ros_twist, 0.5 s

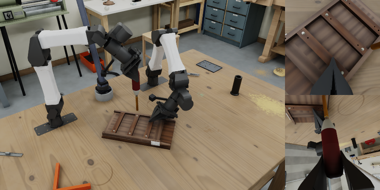R 278 35 243, 39 60 -70, -84 55 0, 35. L 356 56 42, -16 -57 -80, -97 26 0, 0. Camera 1027 -464 782, -67 47 -58, 59 81 -2

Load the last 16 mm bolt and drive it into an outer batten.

right_twist: {linear: {x: 0.024, y: -0.010, z: 0.028}, angular: {x: 0.30, y: 0.06, z: -0.33}}
right_gripper: {position: 0.030}
left_twist: {linear: {x: 0.006, y: 0.009, z: 0.021}, angular: {x: 0.01, y: -0.01, z: 0.00}}
left_gripper: {position: 0.000}
